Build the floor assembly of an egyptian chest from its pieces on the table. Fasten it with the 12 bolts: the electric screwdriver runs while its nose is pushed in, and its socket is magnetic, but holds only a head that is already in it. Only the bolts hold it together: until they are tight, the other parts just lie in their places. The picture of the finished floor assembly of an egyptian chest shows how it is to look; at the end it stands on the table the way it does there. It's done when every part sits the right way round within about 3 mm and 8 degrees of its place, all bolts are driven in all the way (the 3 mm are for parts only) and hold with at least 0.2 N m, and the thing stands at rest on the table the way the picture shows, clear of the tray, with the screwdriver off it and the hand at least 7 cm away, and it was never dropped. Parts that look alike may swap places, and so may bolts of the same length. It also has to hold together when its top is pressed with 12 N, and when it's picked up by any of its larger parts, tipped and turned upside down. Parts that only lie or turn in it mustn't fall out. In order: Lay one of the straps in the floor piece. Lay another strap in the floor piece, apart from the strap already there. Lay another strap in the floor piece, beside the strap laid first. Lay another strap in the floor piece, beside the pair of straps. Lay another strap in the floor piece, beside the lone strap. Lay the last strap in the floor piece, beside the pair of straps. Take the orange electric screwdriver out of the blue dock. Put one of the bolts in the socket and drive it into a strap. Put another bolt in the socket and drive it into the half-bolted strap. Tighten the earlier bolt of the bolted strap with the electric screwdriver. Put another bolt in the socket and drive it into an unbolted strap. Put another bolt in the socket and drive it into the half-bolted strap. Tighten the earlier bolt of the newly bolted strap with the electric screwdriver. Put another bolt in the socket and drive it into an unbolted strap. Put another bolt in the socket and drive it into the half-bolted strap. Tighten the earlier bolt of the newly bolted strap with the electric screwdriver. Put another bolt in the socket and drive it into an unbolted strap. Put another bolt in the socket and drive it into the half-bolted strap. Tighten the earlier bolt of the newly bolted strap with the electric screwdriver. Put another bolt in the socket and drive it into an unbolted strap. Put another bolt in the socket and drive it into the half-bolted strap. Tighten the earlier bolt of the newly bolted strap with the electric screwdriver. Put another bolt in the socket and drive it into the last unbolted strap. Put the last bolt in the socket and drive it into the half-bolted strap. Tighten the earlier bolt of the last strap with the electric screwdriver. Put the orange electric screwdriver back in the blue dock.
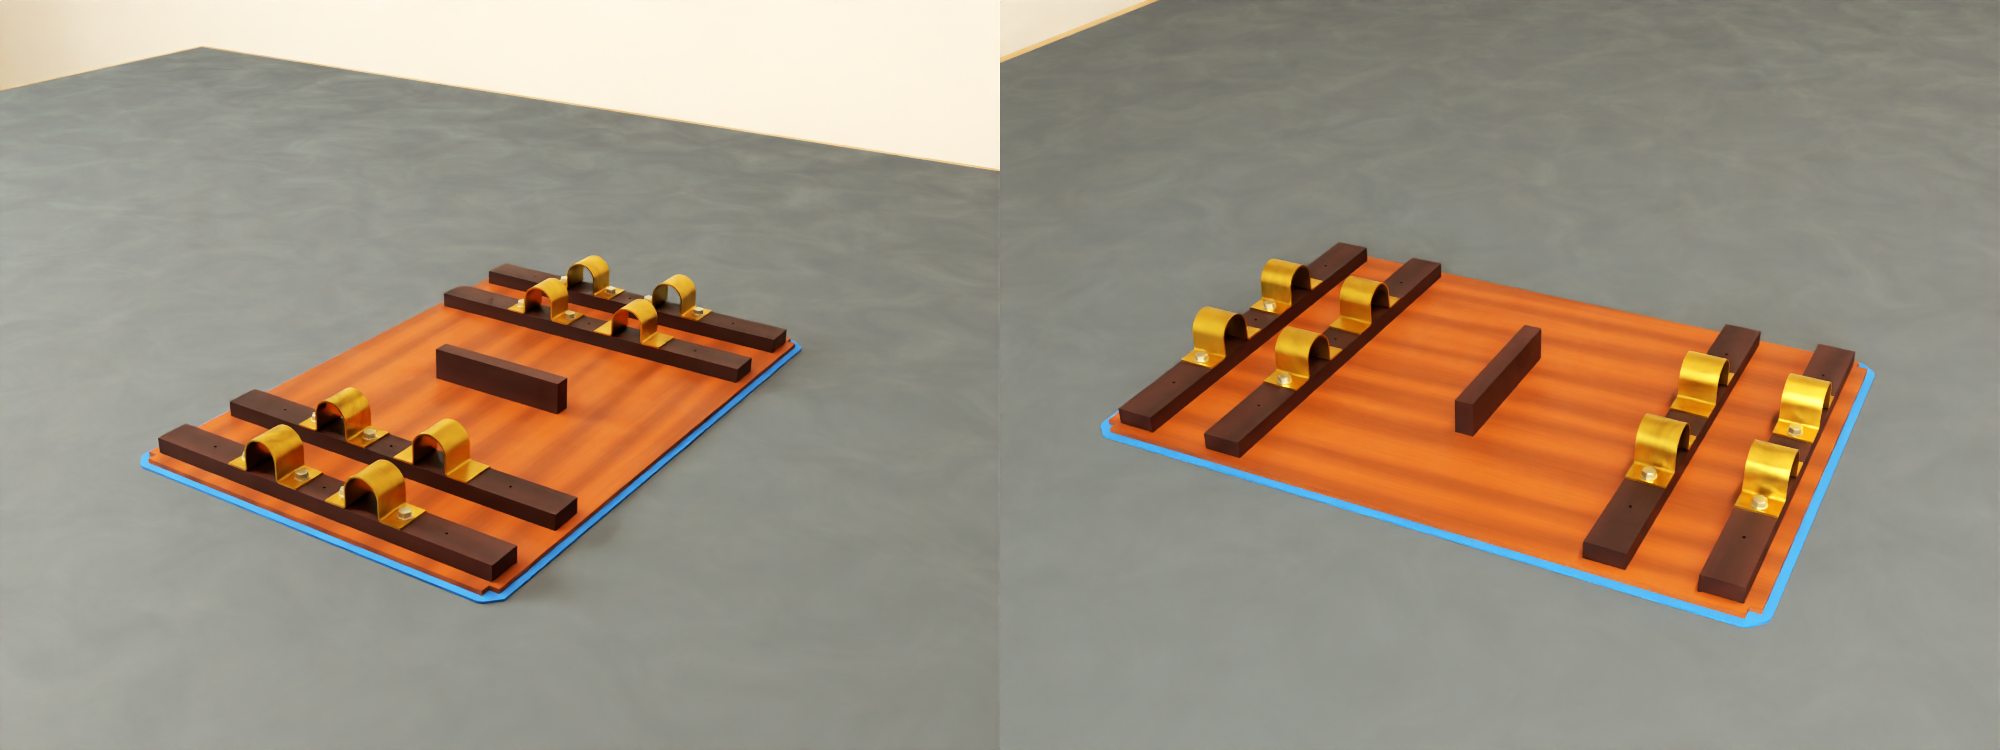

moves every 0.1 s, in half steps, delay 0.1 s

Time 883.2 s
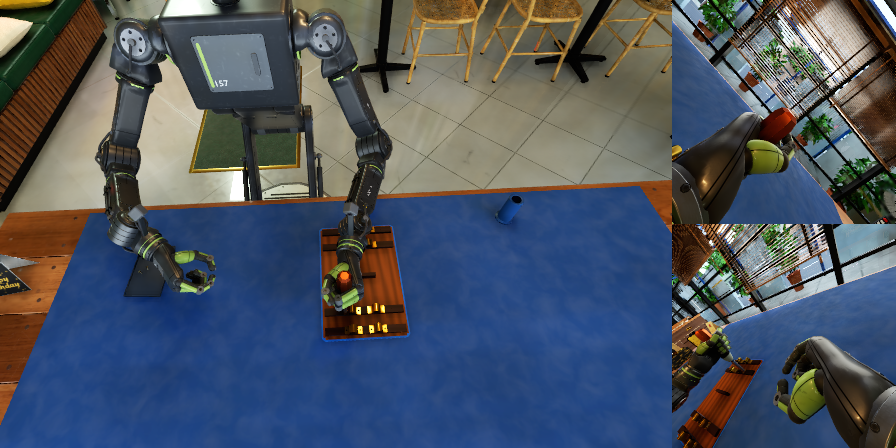C557 R428675329590542510511501401001t518535606i519559608m506544574r490540566l479539560e347669414 L487663304425497434434511575000t535436602i520463568m506464568r491468564l479470562e524676427

L503502503i502490490
hold
L503498503
L503496503
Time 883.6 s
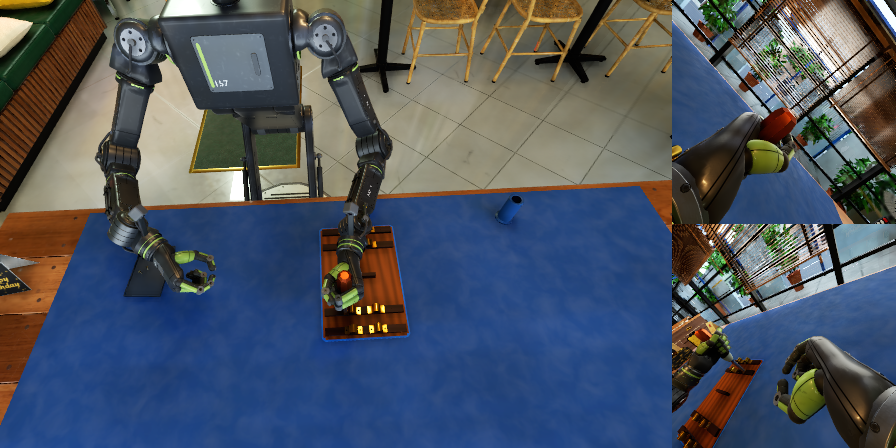C557 R428675329590542510511501401001t518535606i519559608m506544574r490540566l479539560e347669414 L487663304425497434434511575000t535436602i520462568m506464568r491468564l479470562e524676427

L503496503
hold
hold
hold
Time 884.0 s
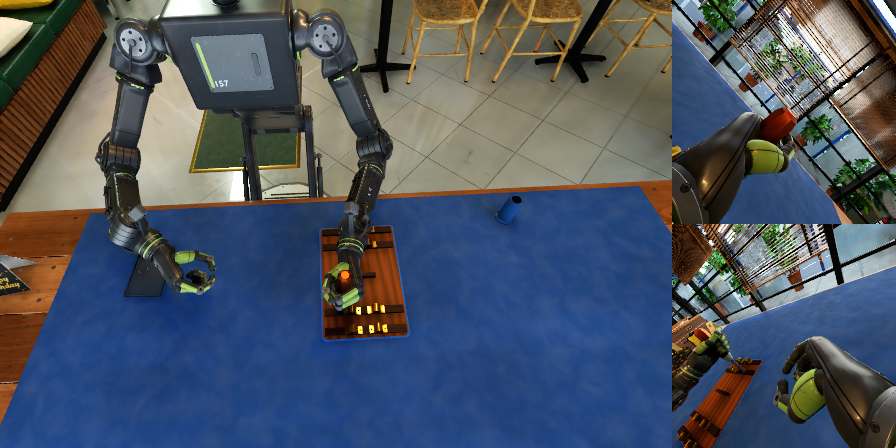C557 R428675329590543510511501401001t518535606i519559608m506544574r490540566l479539560e347669414 L488662305425496434434511574000t535436602i520462568m506464568r491468564l479470562e524676427

hold
Li501490490l499490485
hold
hold
hold
Lm499490491
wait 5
Lm500490490
hold
Rt500498500i499502500
R491500505500498503500t499490501i498510500 Li501491489
R478504512500496508500t499493501i499505500 L504498502500496500500
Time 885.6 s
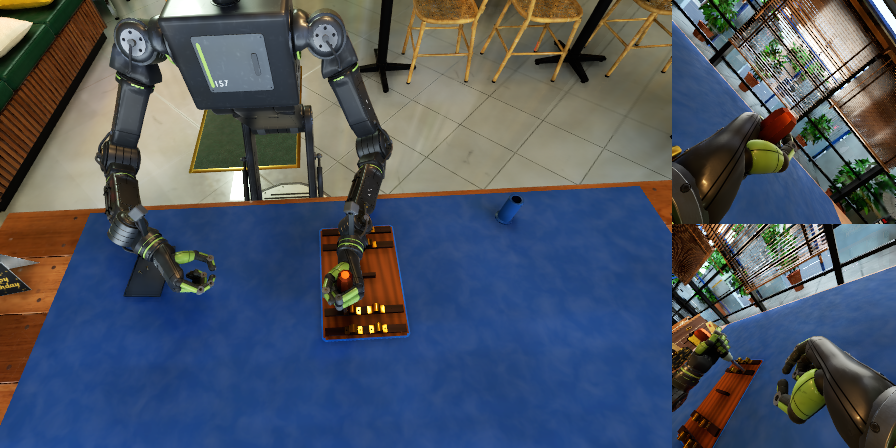C557 R428675329590543511511501401003t518534606i518560608m506544574r490540566l479539560e346669414 L488662305425496434434511574000t535436602i520462568m505464568r491468564l478470562e524677427

R457508522500494517500t499488500i499511500 L504498502500492500500r499488489
R437512530499490525500t499490501i499507501 L504496502499492499500
R423516535499486531500t499489501i498512501 L501488501499494499500
R414518537498484535500t499492506i498512510 L503480503
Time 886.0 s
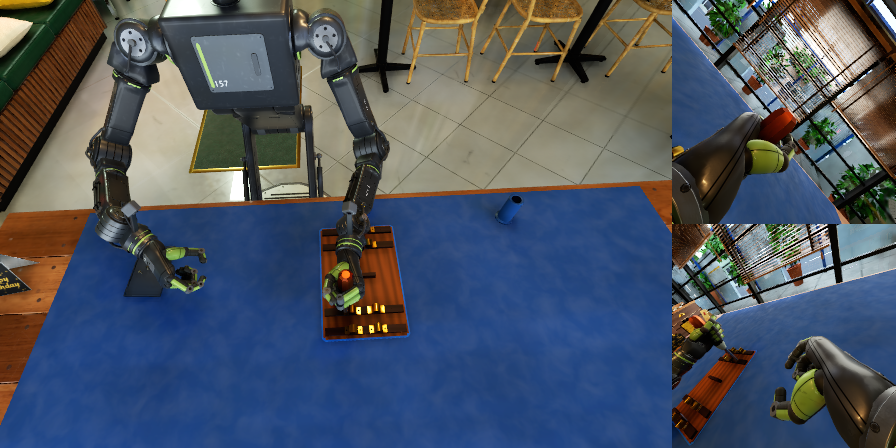C557 R417678334582556515517503401023t516520608i517572609m506544574r490540566l479539560e336664417 L488662304428496431431511571000t535436602i520463568m505464568r491468564l478470562e521678428

R414518540498482535500t499493505i499510507 L501472501
R414518540496484534500t500491511i500514513 L500468503l500489485
R416518539496484534500t500488512i500510509 L500476503
R414518540496484534500t500490509 L500484503501500499500
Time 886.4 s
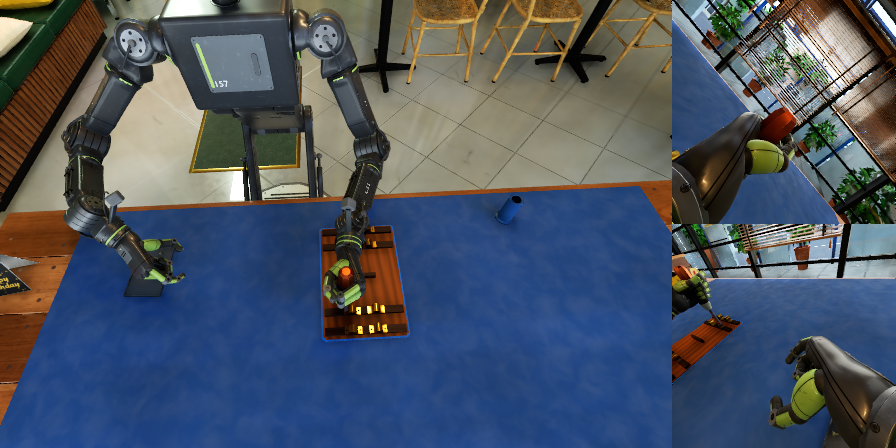C557 R397684342562575522527506404043t516509618i515590622m506544574r490540566l479539560e325655423 L489657304429495430430512570000t535436602i520463568m505464568r491468564l478470562e524677427

R414518540495484535500t502494504i500501501 L500490500
R416522539495484535500t500498501 L500490500
R417522540493484534500 Li501490490
R420522540492484532500
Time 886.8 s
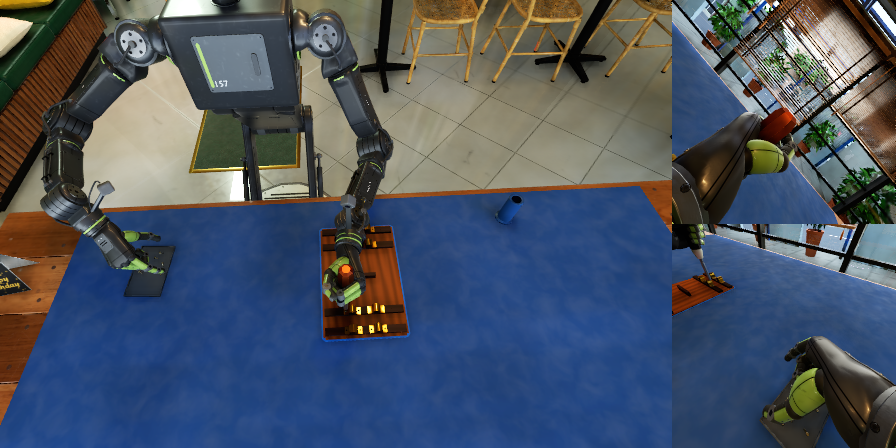C557 R380688349541588525535510407053t517501624i515593625m506544574r490540566l479539560e318648428 L488656304429496430430511570000t535436602i520463568m505464568r491468564l479470562e525676426

R433522534494486528500
R447522526497490523500
R468518516497494514500
R487512510498496507500
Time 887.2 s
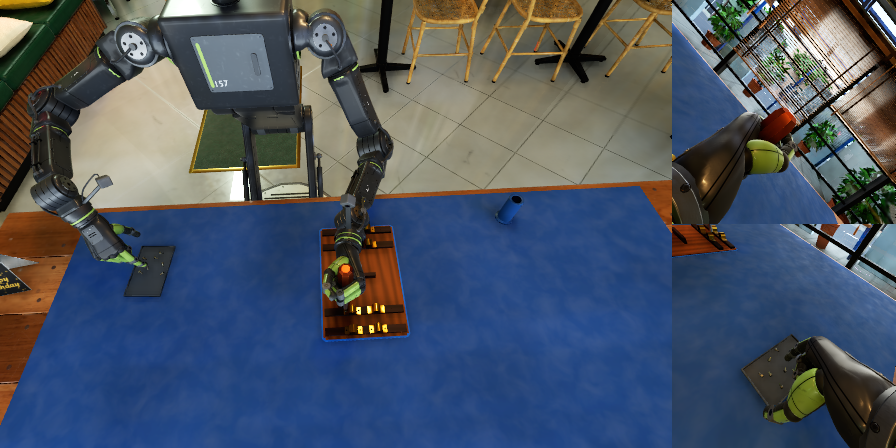C557 R364694356520595524541514410053t515500624i515593625m506544574r490540566l479539560e312641435 L488656304429496430430511571000t535436602i520462568m505464568r491468564l479470562e525676426

R497508506
hold
hold
R501498501
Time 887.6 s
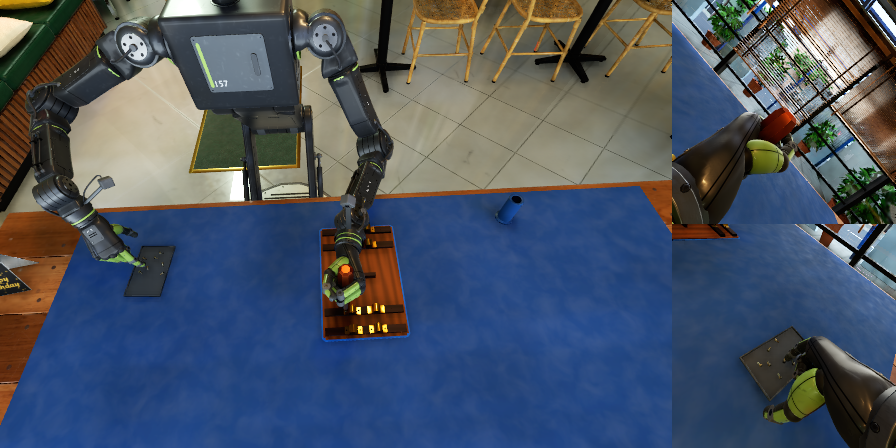C557 R362696357516596524543515411053t515500624i515593625m506544574r490540566l479539560e311640436 L488656304429496430430511571000t535436602i520462568m505464568r491468564l479470562e525676426

hold
hold
hold
hold
Ll499490485
hold
hold
hold
hold
hold
Lr498489489
hold
hold
hold
hold
hold
hold
hold
Lm500490490r499489489l500489485
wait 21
Ll499490485
hold
hold
hold
hold
hold
hold
hold
hold
hold
hold
hold
hold
hold
hold
hold
Ll500489485
hold
hold
hold
hold
hold
hold
hold
hold
Lr499488489
hold
hold
hold
hold
hold
hold
R499502499
R494508497
R490512496
R492514497497500500500
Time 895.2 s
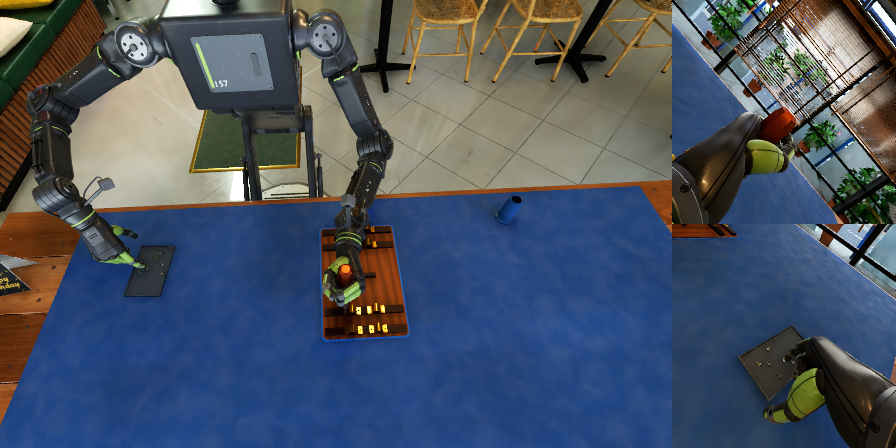C557 R361698357516596524542515411053t515500624i515593625m506544574r490540566l479539560e312641435 L488656304429496430430511571000t535436602i520462568m506464568r491468564l479470562e525676426

R497512500
R501506504 Li502491489
R505500509
R510498510
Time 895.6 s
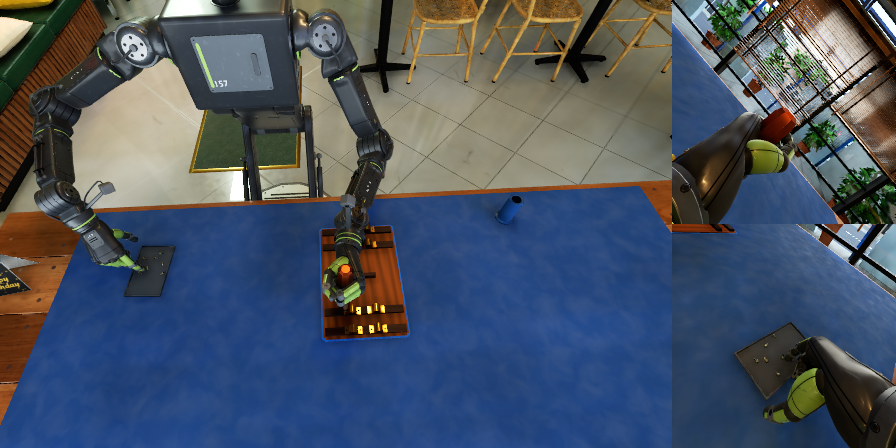C557 R360700356517596523543514411053t515500624i515593625m506544574r490540566l479539560e312642436 L488656304429496430430511571000t535436602i520463568m506464568r491468564l479470562e525676426

R511496512
R512498510 Ll499490486
R514498506
R515498505
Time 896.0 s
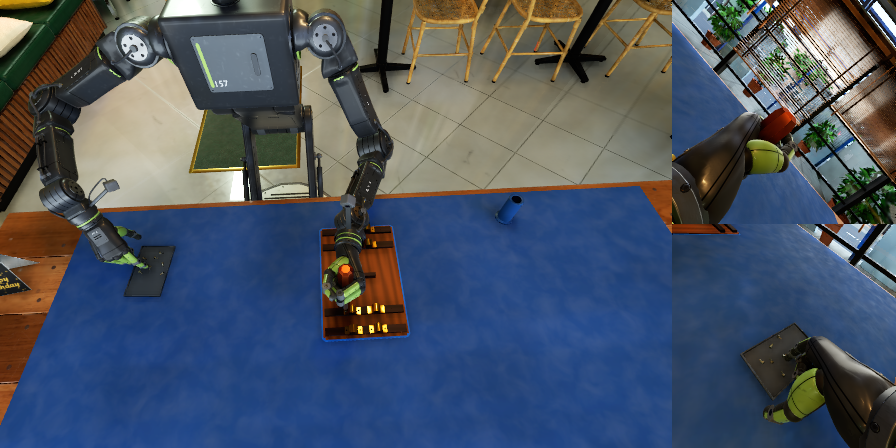C557 R362700358516596523543514411053t515500624i515593625m506544574r490540566l479539560e312642436 L488656304429496430430511571000t535436602i520463568m506464568r491468564l478470562e525676426

R513496502 Li501490490
R511496500
R508494500 Lr498489489
R504490502t499503500i500496499
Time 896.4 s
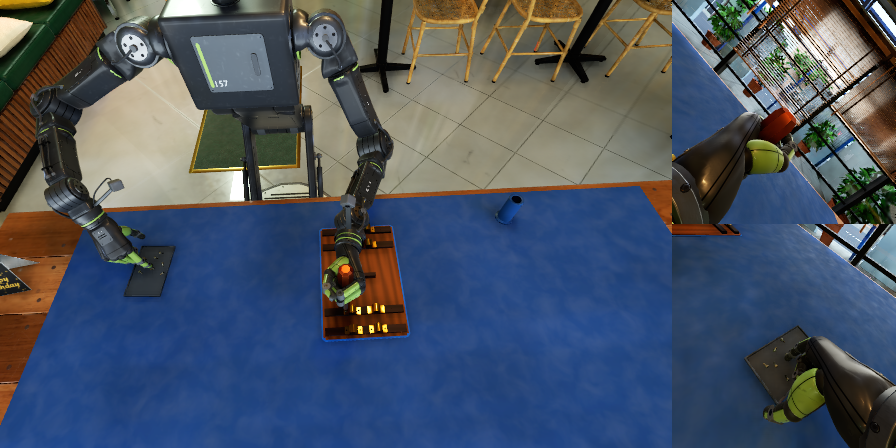C557 R365700358516596523543514411053t515500624i515593625m506544574r490540566l479539560e312642436 L488656304429496430430511571000t535436602i520462568m506464568r491468564l478470562e525676426

R503484500t500508496i500488488
R503478497499500499500t500512488i501486483
R504484490496500498500t501512483i502490485 Lm500491489
R506492483494500497500t501508486i502491493 Ll499490485
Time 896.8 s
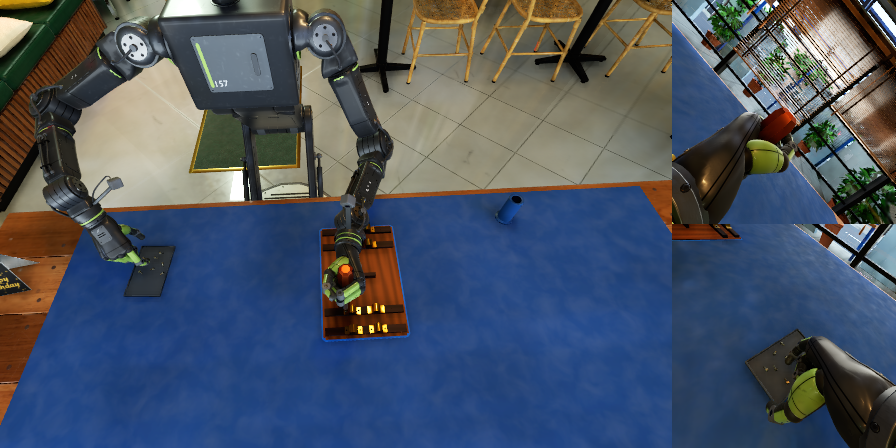C557 R365697358517596522543513410037t515509620i515580614m506544574r490540566l479539560e312642435 L488656304429496430430511571000t535436602i520462568m506464568r491468564l478470562e525676426

R508500482494500497500t501511493i501490499 Li501491489
R508504482492500497500t501510498i501488500
R508508482492500497500t501511499i501488500
R508510482492502497500t501507500i501495500 Ll500489485
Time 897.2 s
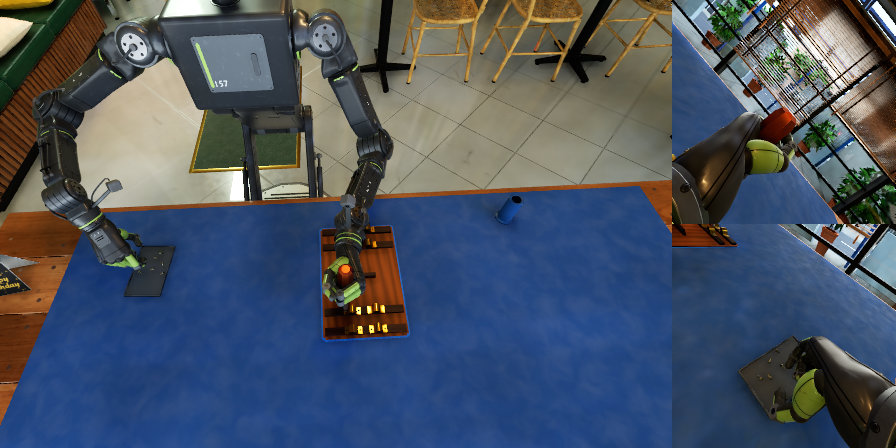C557 R367697353519597518543508410018t517522607i517568608m506544574r490540566l479539560e313644434 L488656304429496430430511571000t535436602i520463568m506464568r491468564l478470562e525676426

R508512482492502497500t501505500i501495500 Lm499490490r499489489
R508514482493500496500t500505500
R506514486494500497500t499500500i500498499
R504512490496500498500t500504497i501491496m500500498r500500498l500500498
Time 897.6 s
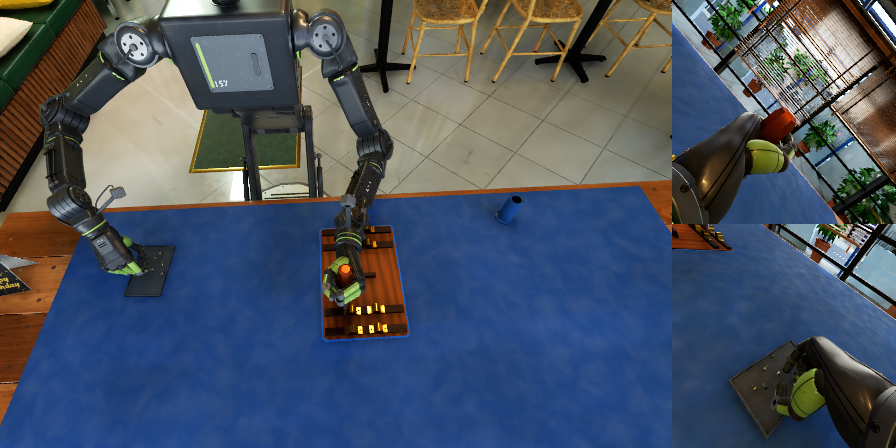C557 R368701349522597512543502410006t518531607i518560608m506544574r490540566l479539560e316648433 L488656304429496430430511571000t535436602i520463568m505464568r491468564l478470562e525676426

Rt502512493i503485491m500500497r500500497 Li501490490m500490490
R503500500t502517491i503484490m500500497r500500497l500500497
R501498501t500497503i499508504m500500502r500500502l500500501
Rt499496504i498509505m500500502r500500502
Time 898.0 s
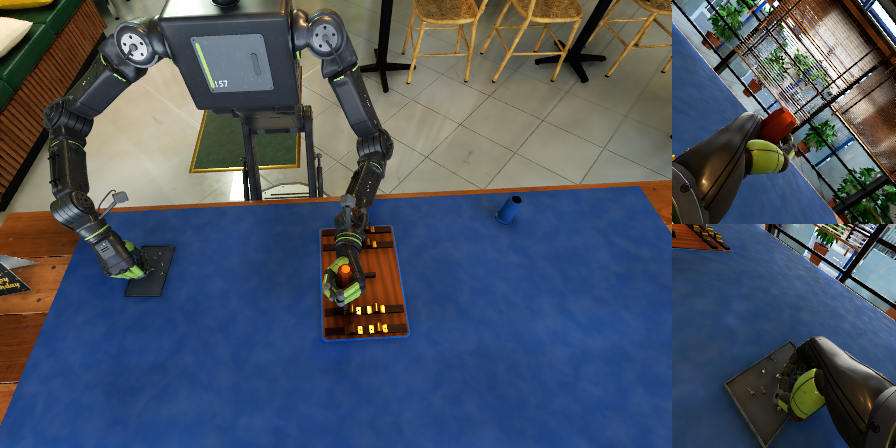C557 R369703347522597511543500410000t518538602i520550603m507544571r490540563l479539557e317649432 L488656304429496430430511571000t535436602i520463568m505464568r491468564l478470562e525676426

Rm500500503r500500502
Rr500500501l500500501
hold
hold
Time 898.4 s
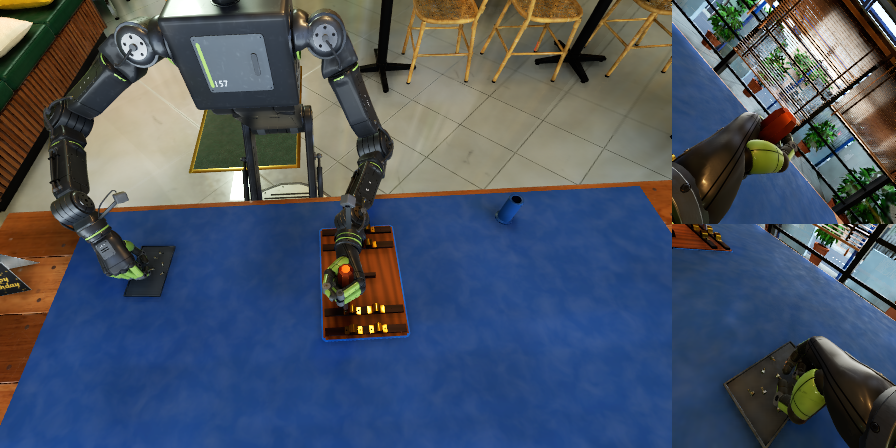C557 R369703347522597511543500409002t518534606i518559608m507544575r490540566l479539560e317650432 L488656304429496430430511571000t535436602i520462568m505464568r491468564l478470562e525676426

hold
Lm500490491
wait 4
R501498501500504500500
R501502499500508500500
R503506497500514500500
R506512497500518500500 Lm500490490
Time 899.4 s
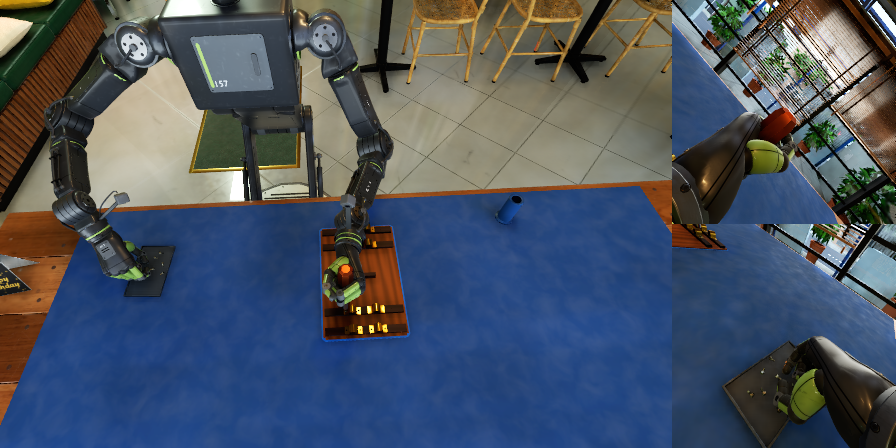C557 R369703347523597510539500408002t518534606i518559608m507544575r490540566l479539560e317650432 L488656304429496430430511571000t535436602i520462568m505464568r491468564l478470562e525676426

R506512497497516500500
R504510499497510500500
R501508501500506500500 Ll499490484
R501504501
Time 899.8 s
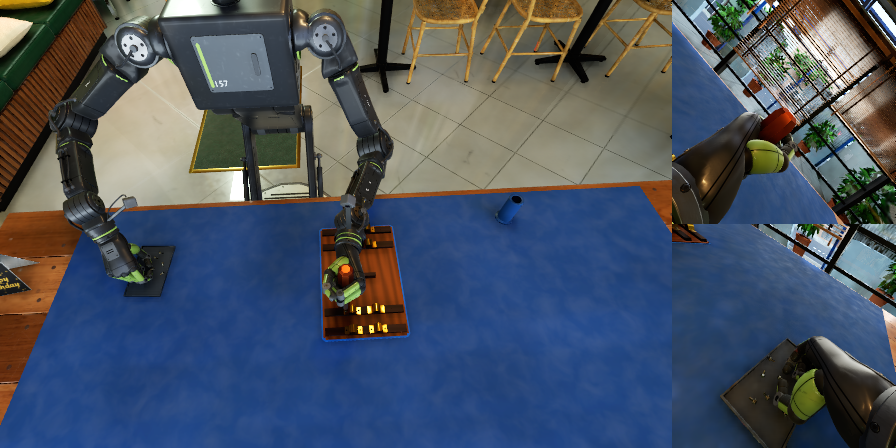C557 R370706346524597507529500404002t518534606i518559608m507544575r490540566l479539560e318652434 L488656304429496430430511571000t535436602i520462568m506464568r491468564l478470562e525676426

R501502501
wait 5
Ll500489485
Rt500500501
hold
hold
R501500501
hold
R501502501
hold
R500500503
Rt500504500i501495500
hold
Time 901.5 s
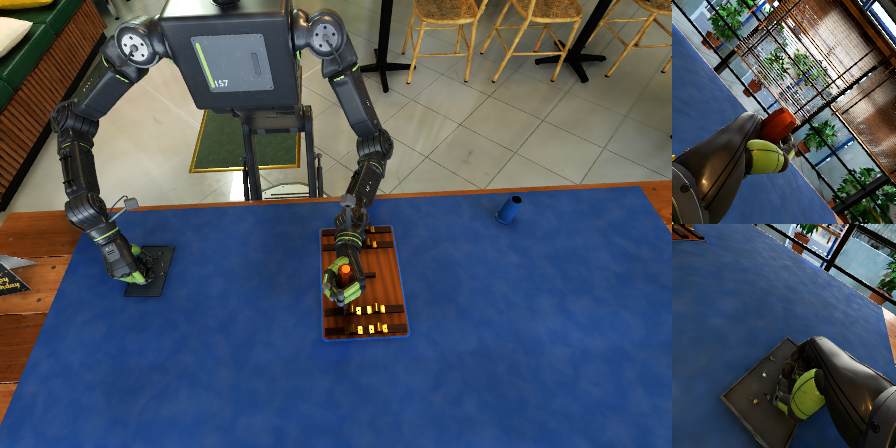C557 R370707346524597507529500404001t518535606i518559608m507544575r490540566l479539560e318652434 L488656304429496430430511571000t535436602i520462568m506464568r491468564l478470562e525676426

R500496500i501495500
R501498501i500495500
R501504501t500501500
Rt500503500i500498500
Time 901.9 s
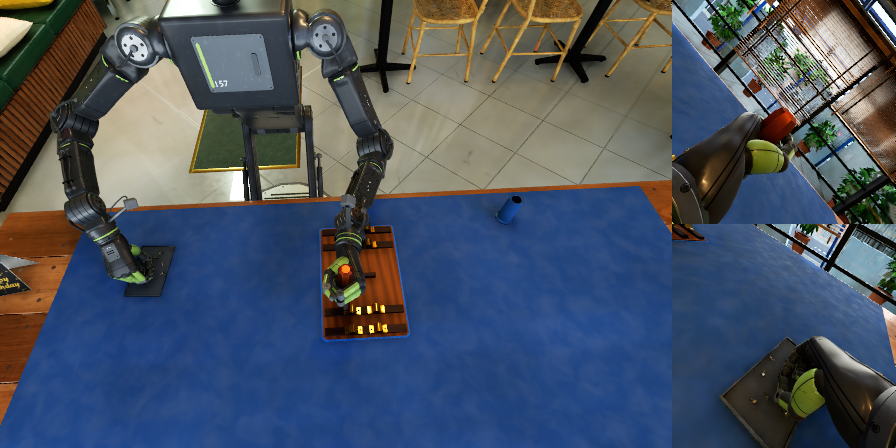C557 R370707346524597507529500404000t518539606i519553608m507544575r490540566l479539560e318652433 L488656304429496430430511571000t535436602i520462568m506464568r491468564l478470562e525676426

Rt500500499m500500499
Ri500499499m500500498r500500498l500500499 L501498501m499490490
Rm500500497l500500498
Rt500501500r500500498
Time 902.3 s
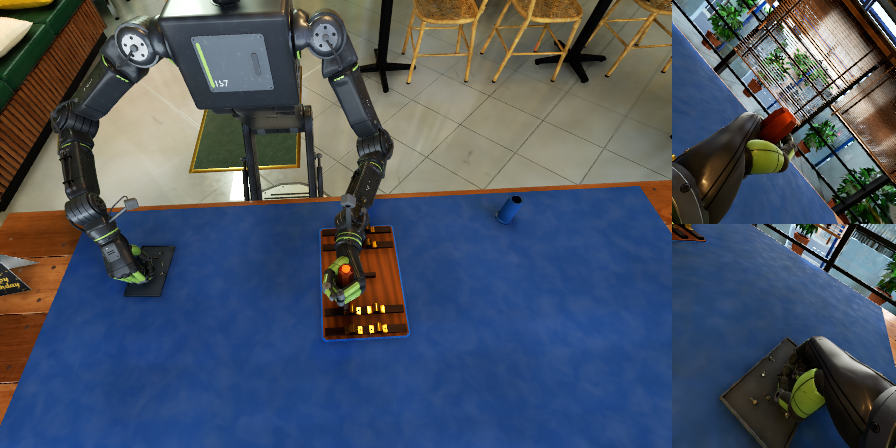C557 R370707345524597507529499404000t518539606i519552608m507544574r490540565l479539559e319653433 L489656304429496430430511571000t535436602i520462568m505464568r491468564l478470562e525676426

Rm500500498r500500498l500500498
hold
hold
hold
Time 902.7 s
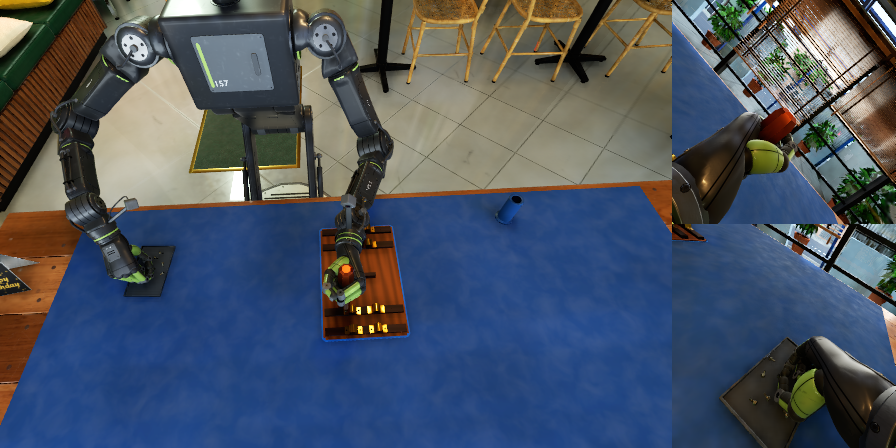C557 R370707345524597507529500404000t518539606i519552607m507544571r490540562l478539557e319653433 L489656304429496430430511571000t535436602i520462568m505464568r491468564l478470562e525676426

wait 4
Lm500490490
hold
hold
hold
Lr499489489
R500500503
hold
R501498504
R501496504
R500494503 Ll499490484
hold
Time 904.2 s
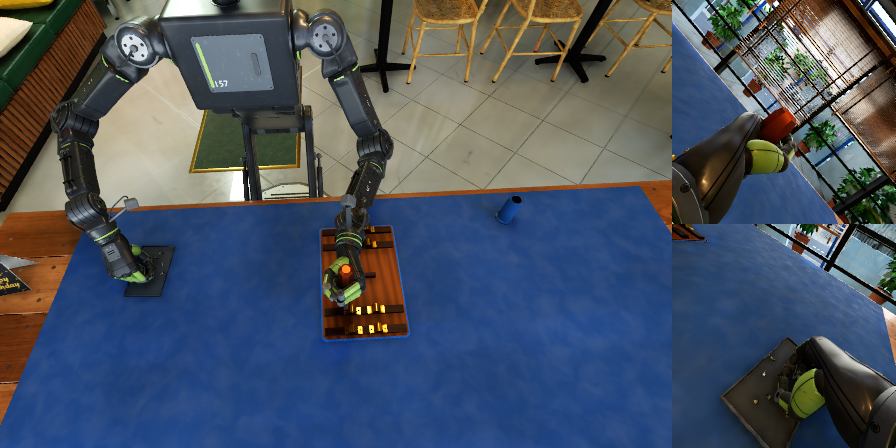C557 R370707346524597507529500404000t518539606i519552608m507544571r490540562l478539557e318652434 L489656304429496430430511571000t535436602i520462568m505464568r491468564l478470562e525676426

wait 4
Lm500491490
hold
Rt500502499i501498499
R501494501t500503498i501496498m500500497r500501498l500501498
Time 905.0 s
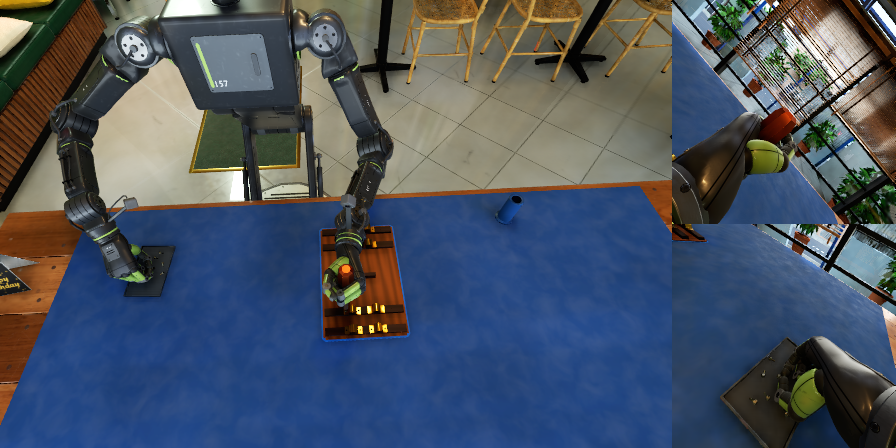C557 R370707346524597507529500404000t518539606i519552608m507544571r490540562l478539557e318652434 L489656304429496430430511571000t535436602i520463568m505464568r491468564l478470562e525676426

R501488501r500500497l501501498
R500480503t500504498m500500497r500500497l501501498
R500478503m500500497r500501497l500501498
R501480501m500500497r500501498l500500498 Lm500490490
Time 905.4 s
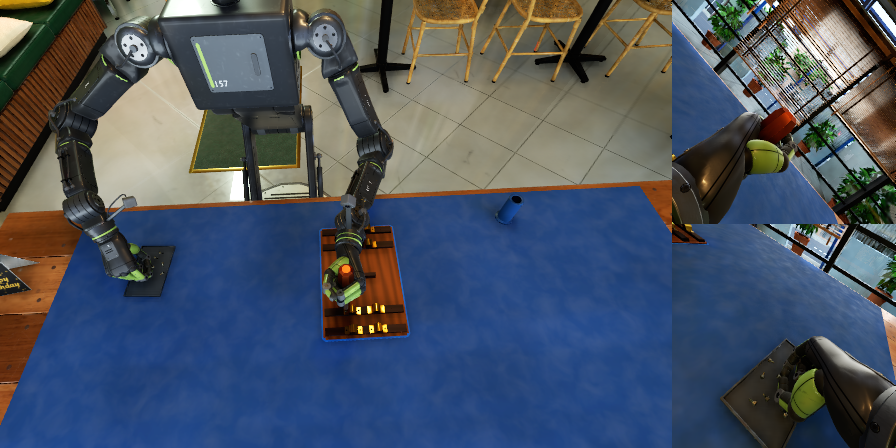C557 R370705346524597507529500404000t518539606i520551608m507544568r490541560l479540555e318651434 L489656304429496430430511571000t535436602i520463568m505464568r491468564l478470562e525676426

R503486503m500500497r500501498l500501498
Rm500501498r500501498 Ll500489485
R500496503
hold
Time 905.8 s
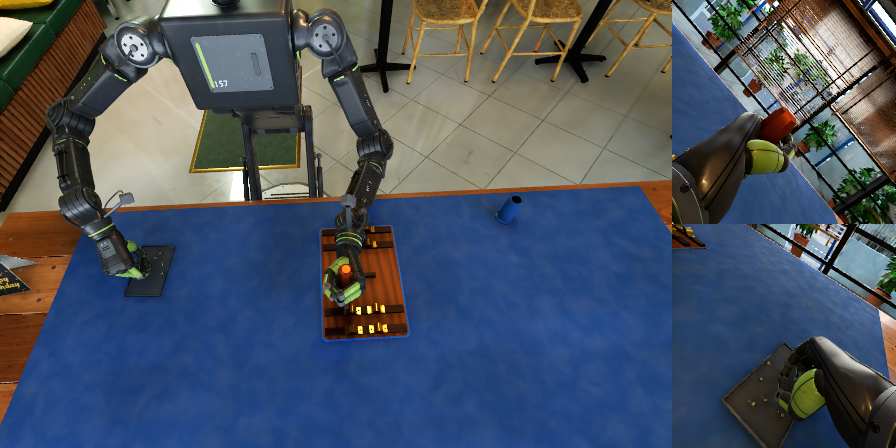C557 R370702346524597507529500404000t518539606i520551608m507545564r490542557l479542552e317650433 L489656304429496430430511571000t535436602i520462568m506464568r491468564l478470562e525676426

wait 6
R501498501
hold
Rt501504498
hold
hold
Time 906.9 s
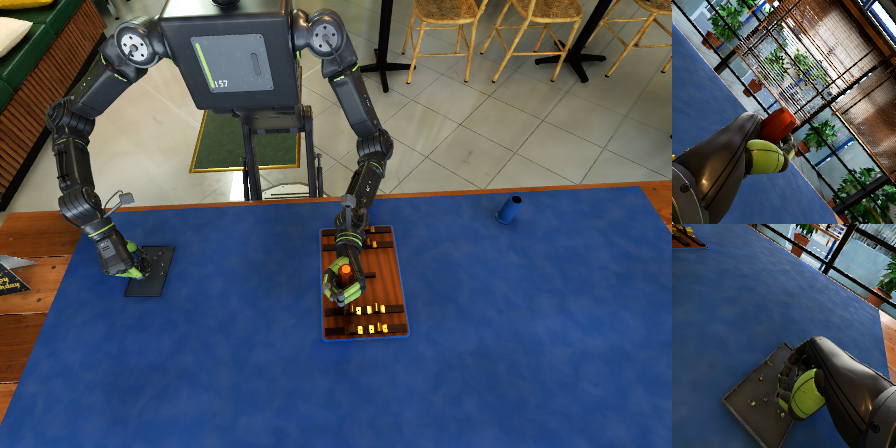C557 R370702346524597507529500404000t518539606i520551608m507545564r490542557l479542552e317650433 L489656304429496430430511571000t535436602i520462568m506464568r491468564l478470562e525676426

R510494499502500496500 L500490503
R521488496503502489500 L500484503
R537482492505506479500 L496472504
R550474489506508469500 L490460507
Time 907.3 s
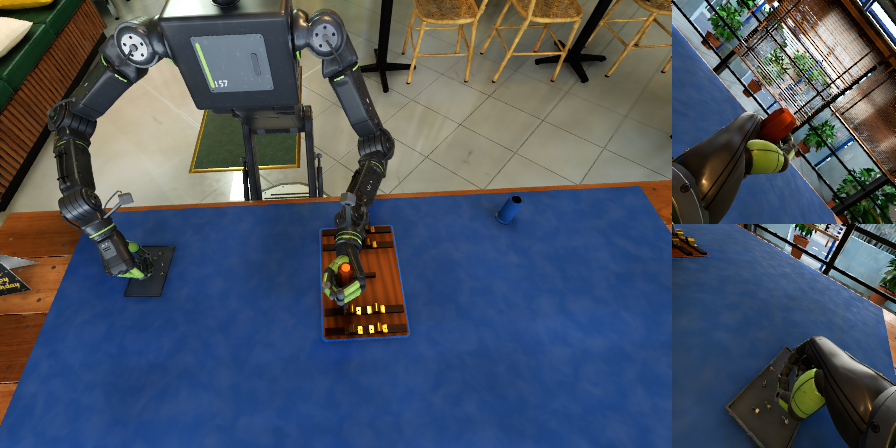C557 R373701345530595508527500404000t518539606i520551608m507545564r490542557l479542552e318651433 L488654304429496430430511571000t535436602i520462568m506464568r491468564l478470562e526675426

R567470483511510459500 L479442509
R578466481511512454500 L466430513499502499500e523476475
R584466478510514449500 L453424517e518476469
R585466480508514448500 L443422521499502499500e508476465
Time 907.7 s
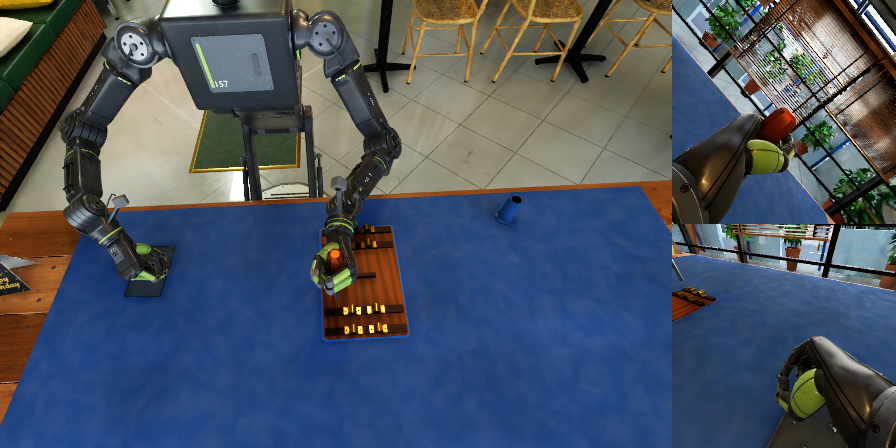C557 R392693340562577511518500402000t518539606i520551608m507545564r490542557l479542552e326660428 L481640307428495431430512571000t535436602i520462568m506464568r491468564l478470562e530671421

R585466480507512446500 L437420524r498489489
R587466481507512446500 L436422522499502499500e487480457
R588468482507514446500 L433426522
R588470482504514446500 L429428524499502499500e470484454
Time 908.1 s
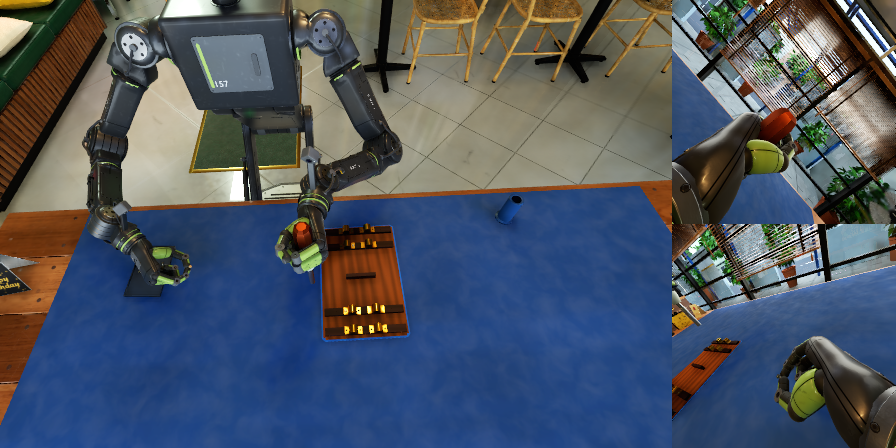C557 R412685335588546508509500400000t518539606i520551608m507545564r490542557l479542552e338670426 L467624311428494431431513571000t535436602i520462568m506464568r491468564l478470562e527667413

R588472482501514446500 L426432526497504497500
R590474484500512448500 L424434525e455486452
R581476486500512453500 L423440526499502499500e446486455
R568480488501510460500 L420446526497502500500m499490491e440486457
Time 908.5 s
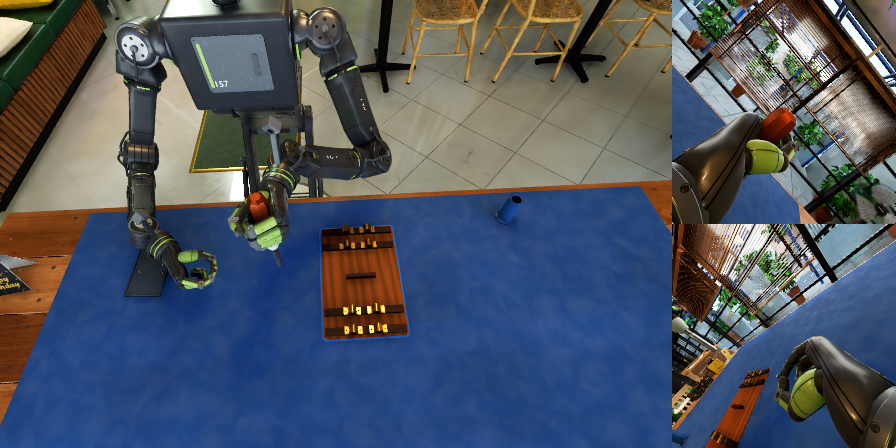C557 R429679332599513501501500400000t518539606i520551608m507545564r490542557l479542552e352678426 L452612316426494433433514572000t535436602i520462568m506464568r491468564l478470562e520665405

R550484491501508472500 L416452528497504500500l499490485e437486460
R531490495499506482500 L414460529e449474458
R516494499499502490500 L420466529499502499500i501491489e457470464
R507498502e503498497 L433474525497502497500r499489489
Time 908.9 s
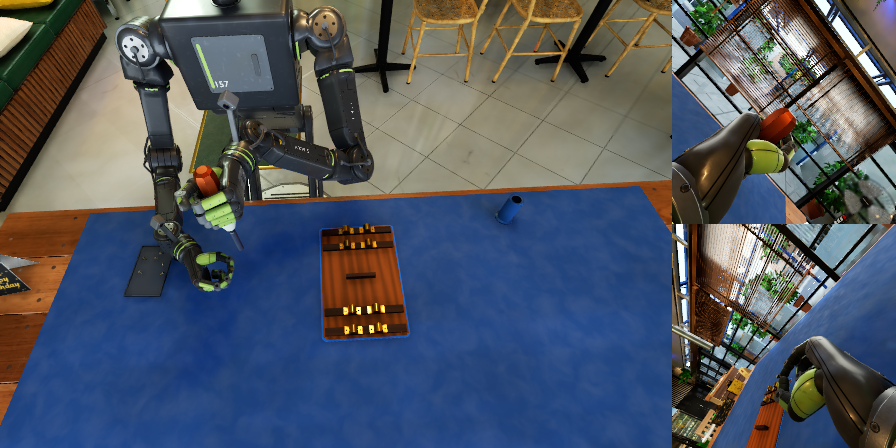C557 R439675329600494496496500400000t518539606i520551608m507545564r490542557l479542552e369684428 L432602322425492434434516573000t535436602i520463568m505464568r490468564l478470562e505660394

L451484519499502499500
L469490513m500490490
R501496501 L486494508
hold
